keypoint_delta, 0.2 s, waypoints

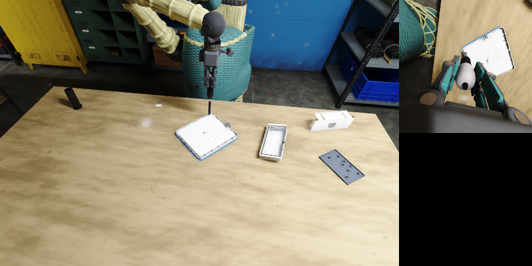R 45 529 801, -1 100 1, -14 1 -99, 33. Base. Camera 750, 0 73 68, 100 1 0

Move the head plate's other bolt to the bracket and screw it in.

R500504500496501469505500533 B500500500
